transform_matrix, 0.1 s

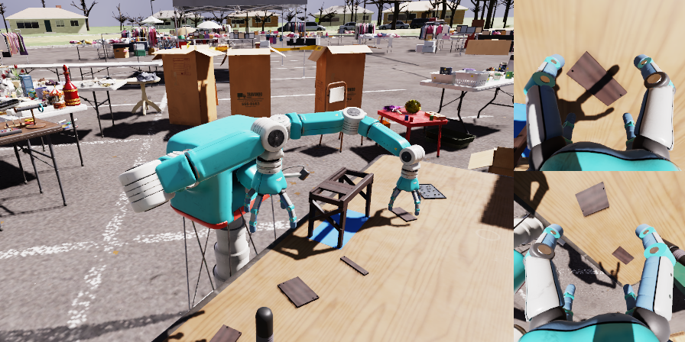R 384 -288 278, -1 0 -100, 0 -100 0, 124, tips 0 -69 123, 69 0 123, 0 69 123, -69 0 123. L 556 423 43, 0 0 -100, 58 82 0, 120, tips 0 66 123, 67 0 123, 0 -67 123, -67 0 123. Base. Camera 825 -938 722, -55 75 -38, 81 58 -2
right matrix: 1.000 0.002 -0.008 0.384 0.002 -1.000 0.001 -0.288 -0.008 -0.001 -1.000 0.278; gripper: 0.124; thumb: 0.000 -0.069 0.123; index: 0.069 0.000 0.123; middle: 0.000 0.069 0.123; ring: -0.069 0.000 0.123
left matrix: -0.815 0.579 0.003 0.556 0.579 0.815 -0.001 0.423 -0.003 0.000 -1.000 0.043; gripper: 0.120; thumb: 0.000 0.066 0.123; index: 0.067 0.000 0.123; middle: 0.000 -0.067 0.123; ring: -0.067 0.000 0.123
base: 0.000 0.000 0.000

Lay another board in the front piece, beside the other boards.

left matrix: -0.815 0.580 0.002 0.556 0.580 0.815 -0.001 0.423 -0.003 0.000 -1.000 0.042; gripper: 0.121; thumb: 0.000 0.067 0.123
